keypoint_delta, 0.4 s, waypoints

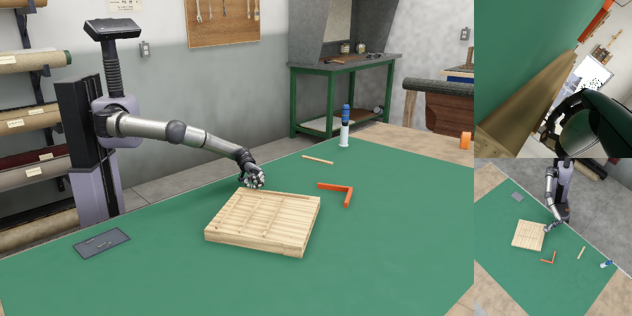R 26 595 1218, -35 24 -90, 93 -1 -36, 0, tips 15 34 90, 16 44 91, 6 36 58, -8 35 52. Base. Camera 654, -2 37 93, 100 4 0

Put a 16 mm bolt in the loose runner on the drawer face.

R500504500t500501499i500499499m500500499r500500500 B500500500
